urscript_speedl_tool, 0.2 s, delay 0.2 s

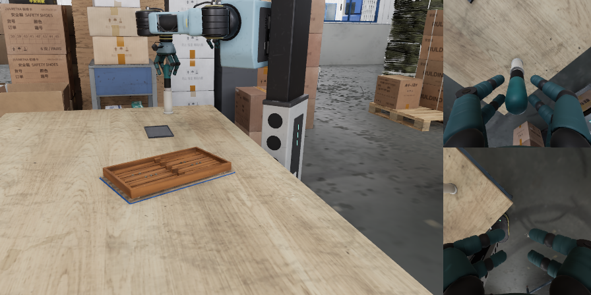R -18 133 1920, 0 100 0, 49 0 87, 30, tips 19 -23 109, 19 23 109, -19 23 109, -19 -23 109. L -246 218 1703, 0 100 -1, -86 1 51, 40, tips 19 29 131, 19 -28 131, -19 -28 131, -19 27 131. Base. Camera 411, 1 32 95, 100 -2 0

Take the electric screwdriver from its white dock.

speedl(in_tool([0.000, 0.000, 0.000, 0.00, 0.00, 0.00]), a=5) # right
rq_move(186) # right
set_thumb([0.000, 0.000, 0.000]) # right
set_index([0.000, 0.000, 0.000]) # right
set_middle([0.000, 0.000, 0.000]) # right
set_ring([0.000, 0.000, 0.000]) # right
speedl(in_tool([-0.001, -0.002, 0.014, 0.00, 0.00, 0.00]), a=5) # left
rq_move(154) # left
set_thumb([0.000, 0.000, 0.000]) # left
set_index([0.000, 0.000, 0.000]) # left
set_middle([0.000, 0.000, 0.000]) # left
set_ring([0.000, 0.000, 0.000]) # left
set_base([0.000, 0.000, 0.00])
